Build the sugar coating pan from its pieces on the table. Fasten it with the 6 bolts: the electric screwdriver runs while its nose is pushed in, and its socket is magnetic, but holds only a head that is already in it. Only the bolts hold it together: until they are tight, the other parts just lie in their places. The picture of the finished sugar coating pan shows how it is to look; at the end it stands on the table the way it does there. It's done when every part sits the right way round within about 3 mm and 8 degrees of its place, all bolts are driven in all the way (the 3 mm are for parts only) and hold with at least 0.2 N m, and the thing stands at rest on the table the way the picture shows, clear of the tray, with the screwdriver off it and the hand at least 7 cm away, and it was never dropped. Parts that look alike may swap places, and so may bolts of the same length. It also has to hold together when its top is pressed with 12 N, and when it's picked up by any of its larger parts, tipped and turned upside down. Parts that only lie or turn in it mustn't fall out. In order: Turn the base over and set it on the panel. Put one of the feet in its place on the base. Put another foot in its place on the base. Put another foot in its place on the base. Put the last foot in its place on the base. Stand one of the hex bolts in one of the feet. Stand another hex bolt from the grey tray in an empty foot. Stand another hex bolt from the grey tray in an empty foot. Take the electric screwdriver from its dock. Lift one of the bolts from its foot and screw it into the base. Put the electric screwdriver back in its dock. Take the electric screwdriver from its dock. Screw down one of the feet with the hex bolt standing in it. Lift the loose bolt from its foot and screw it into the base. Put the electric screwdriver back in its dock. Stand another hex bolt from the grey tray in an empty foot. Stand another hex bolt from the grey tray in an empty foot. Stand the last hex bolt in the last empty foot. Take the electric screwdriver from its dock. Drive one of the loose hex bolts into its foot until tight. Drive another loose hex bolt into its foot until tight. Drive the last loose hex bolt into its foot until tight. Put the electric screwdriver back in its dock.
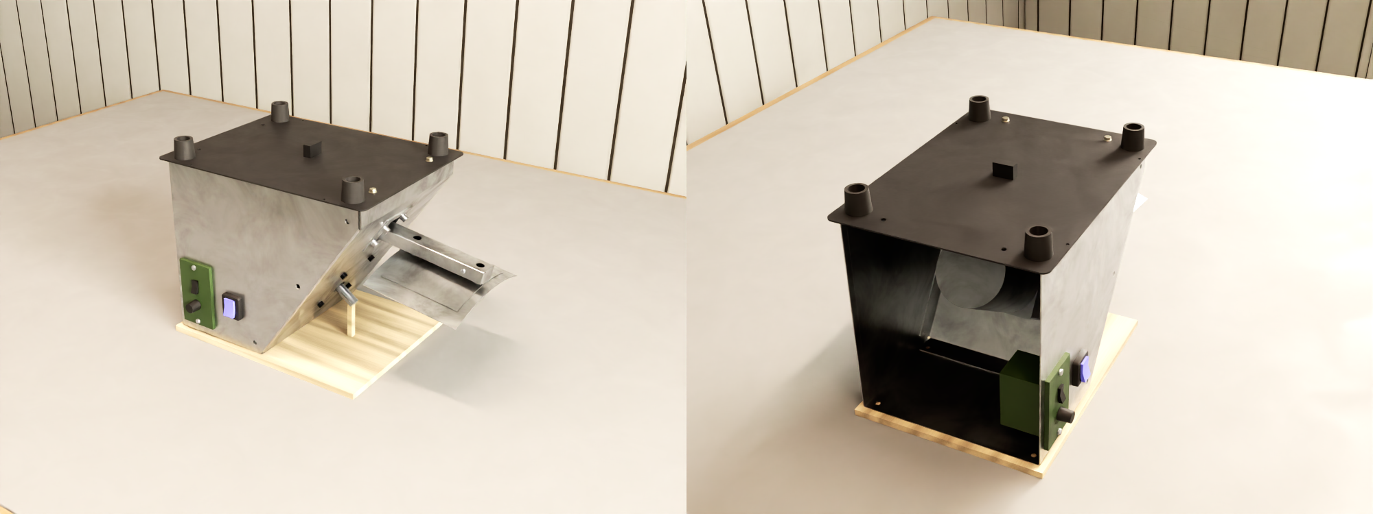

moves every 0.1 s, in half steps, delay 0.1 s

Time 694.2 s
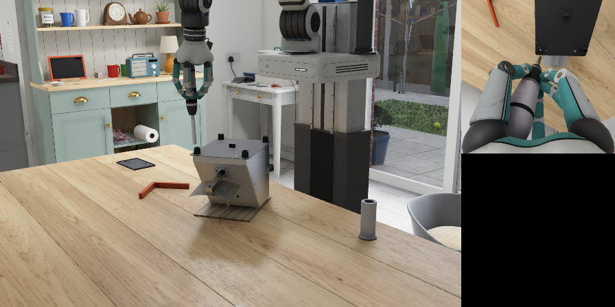C515 R474554621494599511527512405017t500468649i515497645m506505640r495509641l483503645e527441688

Rm490494493
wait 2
Ri486501492m491490491l526481487
hold
Ri487499494m491494494l525480488
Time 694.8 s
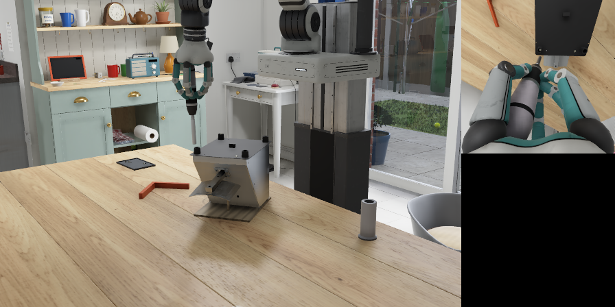C515 R474554621494599511527512405017t500468649i515497645m506505640r495509641l483503645e527441688

Ri488499494
Rm490494493
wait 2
Ri486501492m491490491l526481487
hold
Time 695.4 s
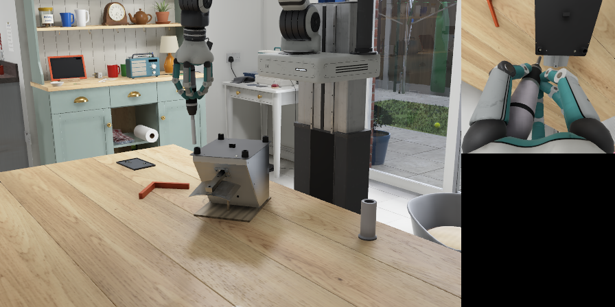C515 R474554621494599511527512405017t500468649i515497646m506505640r495509641l483503645e527441688

Ri487499494m491494494l525480488
Ri488499494
Rm490494493
hold
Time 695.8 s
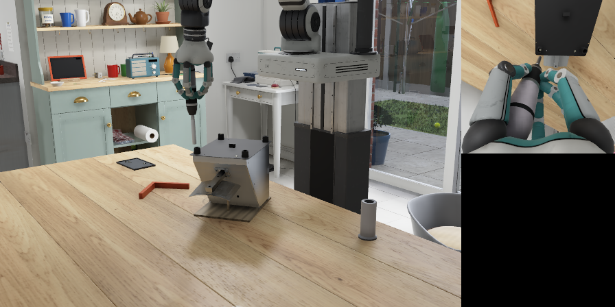C515 R474554621494599511527512405017t500468649i515497646m506505640r495509641l483503645e527441688

hold
Ri486501492m491490491l526481487
hold
Ri487499494m491494494l525480488
Ri488499494
